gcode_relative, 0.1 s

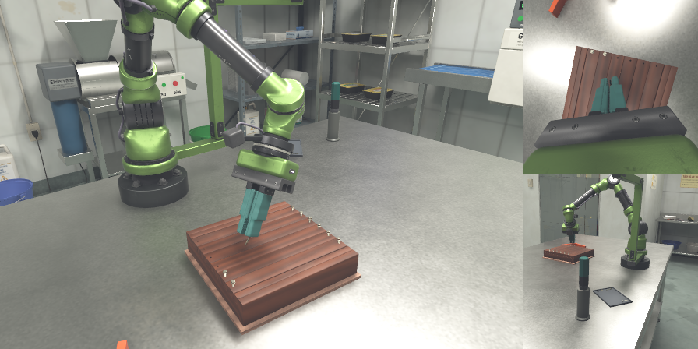R 419 -7 99, 13 -47 -87, -96 -26 0, 6. Camera 847 -312 432, -72 56 -41, 62 78 -2

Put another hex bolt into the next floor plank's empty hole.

G91 G1 X-1.8 Y-10.8 Z1.0 A7.4 B2.0 C-3.2 S0.0
